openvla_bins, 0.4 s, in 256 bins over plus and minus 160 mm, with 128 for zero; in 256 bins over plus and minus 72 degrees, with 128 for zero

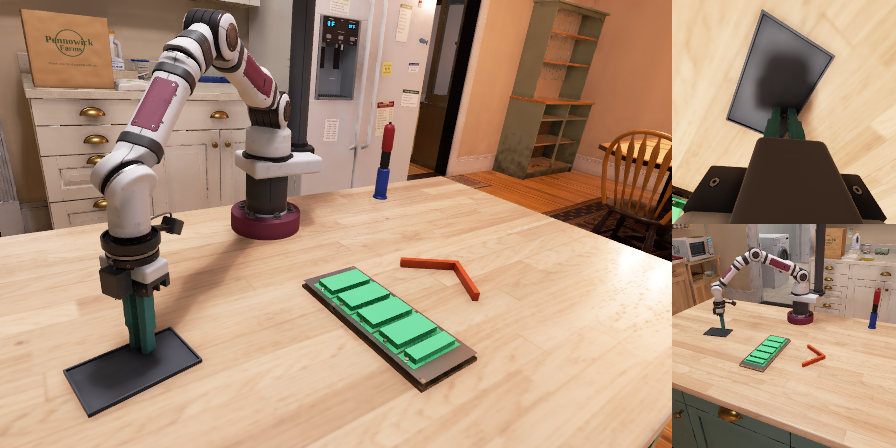R -279 169 596, -10 91 40, -92 -23 31, 10. Camera 431, 9 -92 -39

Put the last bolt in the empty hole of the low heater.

128 130 128 128 128 128 0
